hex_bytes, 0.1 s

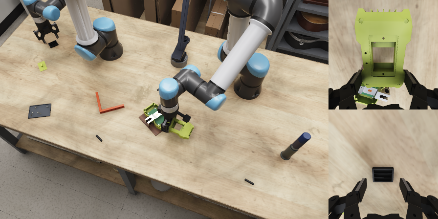R -708 1167 1192, 0 100 0, 83 0 55, 68. L 18 1110 577, 4 100 -3, -43 -1 -90, 79. Camera 1221, -1 86 51, 100 1 0

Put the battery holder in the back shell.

8008008008008008003387027A57DD7F98128D52D1
